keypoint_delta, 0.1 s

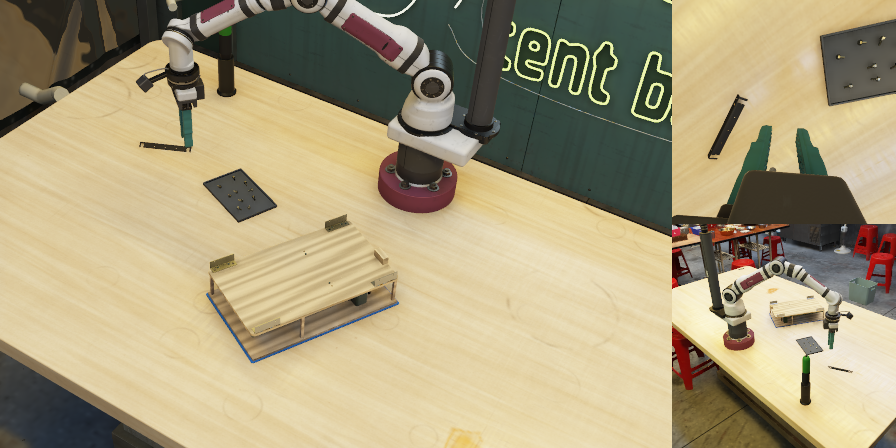R -255 1215 1642, 0 100 -1, 32 -1 -95, 25. Camera 1301, 4 66 75, 100 -5 0

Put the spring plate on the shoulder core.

R491523533508499504484500500
